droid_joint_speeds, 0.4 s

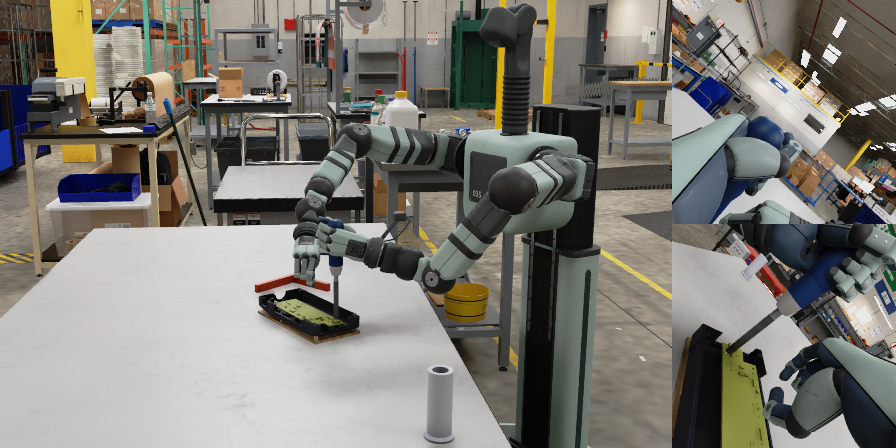R joints 104 11 48 70 -1 -13 -68, 629 59 85, 16 28 -95, 47 82 32, 4, tips 15 27 90, 15 51 91, 6 37 62, -8 34 56. L joints 99 31 30 91 -70 27 -3, 618 83 224, 32 -93 20, -91 -36 -20, 0, tips 31 -54 86, 16 -29 65, 5 -27 63, -7 -23 60. Torso joints 633. Base. Camera 1300 1561 589, -43 -88 -22, -90 44 -1

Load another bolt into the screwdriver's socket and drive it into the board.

[0.00, 0.00, 0.00, 0.00, 0.00, 0.00, 0.00, 0.95, 0.000, 0.000, 0.000, 0.000, 0.000, 0.000, 0.000, 0.000, 0.000, 0.000, 0.000, 0.000, 0.01, 0.00, 0.00, 0.03, -0.01, 0.01, -0.03, 1.00, 0.000, 0.000, 0.000, 0.000, 0.000, 0.000, 0.000, 0.000, 0.000, 0.000, 0.000, 0.000, 0.000, 0.000, 0.000, 0.000]
